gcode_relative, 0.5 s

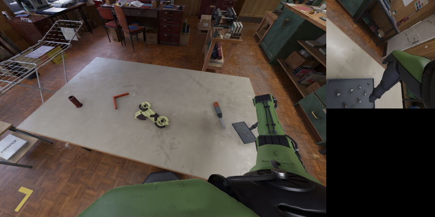R 348 -636 832, -32 13 -94, -44 -90 3, 72, tips 15 -13 123, 15 105 124, 6 44 74, -10 40 66. Base. Head -5 54. Camera 123 -7 1456, 59 -5 -81, -9 -100 0

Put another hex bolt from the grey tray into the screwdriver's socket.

G91 G1 X1.5 Y1.5 Z-1.4 A-1.0 B-0.4 C-0.5 S62.7
M100 (thumb) 0.1 8.7 0.8
M100 (index) 0.2 -9.8 1.5
